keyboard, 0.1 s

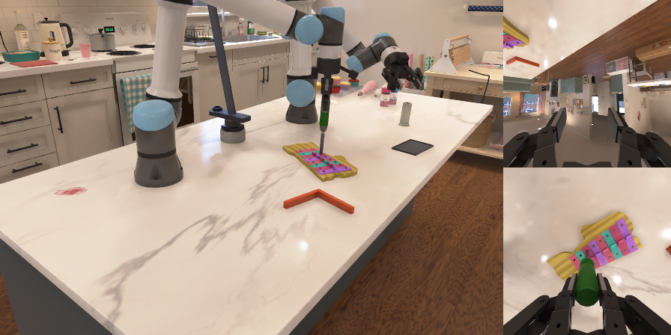R 248 316 1279, 0 100 0, -19 0 -98, 29. L 546 266 1361, 10 42 -90, 99 0 11, 61. Camera 516, 0 39 92, 100 -1 0

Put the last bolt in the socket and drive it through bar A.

R> f1 x29
